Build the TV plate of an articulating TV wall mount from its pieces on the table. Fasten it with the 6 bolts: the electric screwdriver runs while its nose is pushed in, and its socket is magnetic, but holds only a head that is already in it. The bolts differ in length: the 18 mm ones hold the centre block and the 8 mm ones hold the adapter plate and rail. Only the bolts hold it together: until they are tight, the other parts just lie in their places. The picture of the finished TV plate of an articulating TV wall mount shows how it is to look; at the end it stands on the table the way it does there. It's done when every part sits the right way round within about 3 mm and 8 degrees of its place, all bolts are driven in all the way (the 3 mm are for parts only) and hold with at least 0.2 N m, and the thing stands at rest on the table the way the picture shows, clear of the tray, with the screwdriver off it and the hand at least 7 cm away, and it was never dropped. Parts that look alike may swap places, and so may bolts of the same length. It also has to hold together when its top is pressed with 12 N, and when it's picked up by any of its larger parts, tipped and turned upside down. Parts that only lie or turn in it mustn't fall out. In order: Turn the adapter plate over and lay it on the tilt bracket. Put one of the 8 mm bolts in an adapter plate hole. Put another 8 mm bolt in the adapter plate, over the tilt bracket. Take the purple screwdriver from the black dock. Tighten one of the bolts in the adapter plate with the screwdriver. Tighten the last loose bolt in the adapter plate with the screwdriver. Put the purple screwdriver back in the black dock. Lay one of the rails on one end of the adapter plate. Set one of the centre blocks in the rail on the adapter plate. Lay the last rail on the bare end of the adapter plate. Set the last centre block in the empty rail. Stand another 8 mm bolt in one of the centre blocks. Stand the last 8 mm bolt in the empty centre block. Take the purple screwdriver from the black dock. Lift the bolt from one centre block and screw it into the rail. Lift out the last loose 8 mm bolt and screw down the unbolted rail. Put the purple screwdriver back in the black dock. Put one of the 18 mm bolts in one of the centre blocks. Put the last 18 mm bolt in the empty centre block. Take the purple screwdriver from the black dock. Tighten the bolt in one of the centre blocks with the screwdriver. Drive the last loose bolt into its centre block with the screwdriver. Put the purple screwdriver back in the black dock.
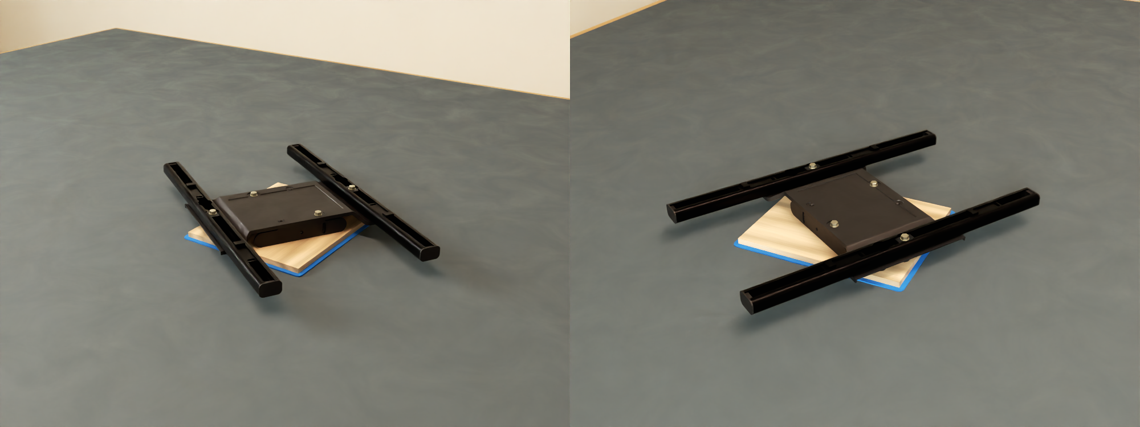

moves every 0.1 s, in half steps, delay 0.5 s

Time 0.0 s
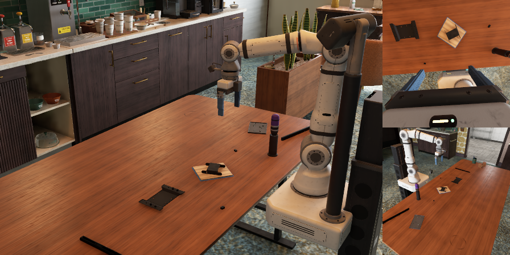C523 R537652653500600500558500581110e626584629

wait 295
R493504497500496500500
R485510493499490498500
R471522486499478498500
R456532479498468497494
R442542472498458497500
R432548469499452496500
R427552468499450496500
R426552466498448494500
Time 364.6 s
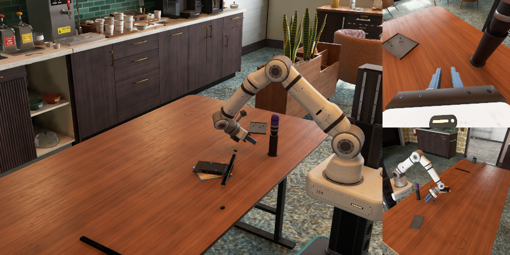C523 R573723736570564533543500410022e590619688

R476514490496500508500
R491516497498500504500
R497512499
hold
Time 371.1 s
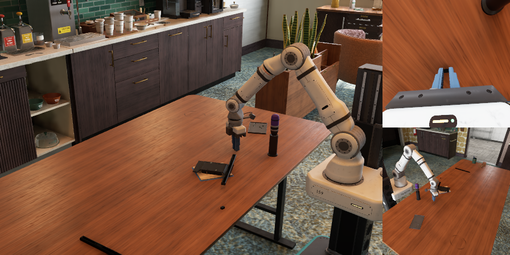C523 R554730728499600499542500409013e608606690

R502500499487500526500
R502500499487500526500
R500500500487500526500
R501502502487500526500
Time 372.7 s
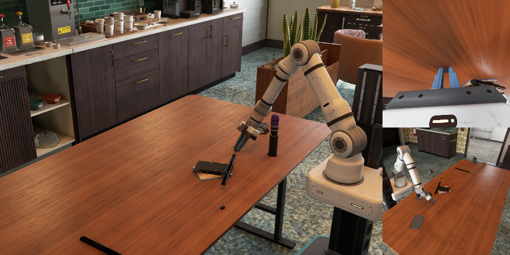C523 R554730728446581475542500409013e618606702

R499502498500500500508
hold
R500502500
hold
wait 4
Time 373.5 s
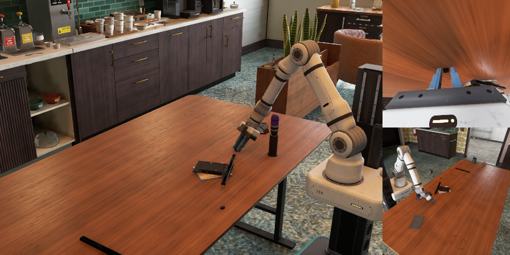C523 R554731728446581475542500409021e618606702

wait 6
R500498500
R500492500
R500484500
R500480500501494497500
R498480501501488494500
R498488501504476492500
R500494500508466490494
R500498500510458486500
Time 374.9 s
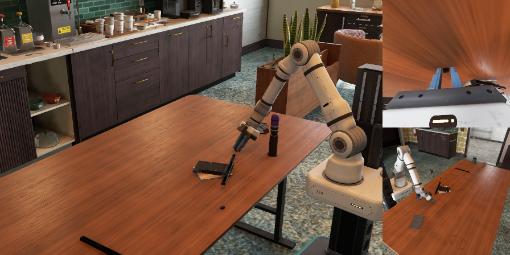C523 R554730728446581475542500409021e618606702

R500498500513454484500
R500498500514450485504
R500498500515450487515
R498496501516450489500
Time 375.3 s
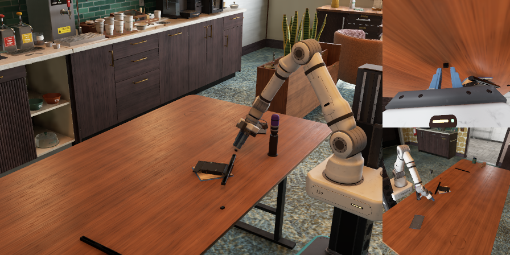C523 R554727728451583472549500413021e619605701

R497496499518450490500
R499496498519450492494
R500498500517450493500
R500498500518450495500
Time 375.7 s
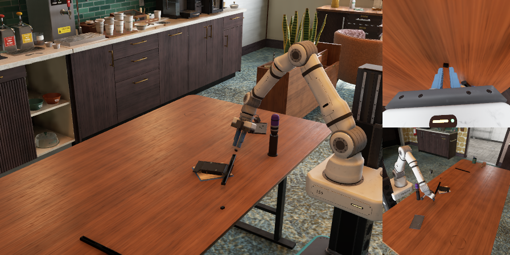C523 R554726728470589467574500433015e615607700

R500498500519452496500
R499496498520450498500
R499496498520450501500
R500496500521450502500
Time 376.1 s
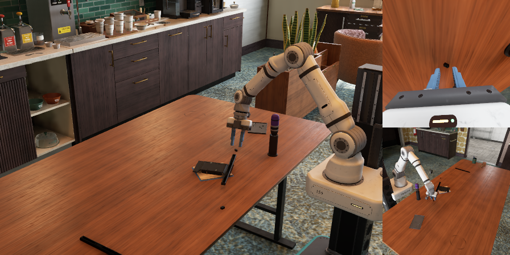C523 R554725728490595471594500467026e610608697

R502496499519452504500
R502498499517458503500
R500500500512466504500
R500506500509476503500
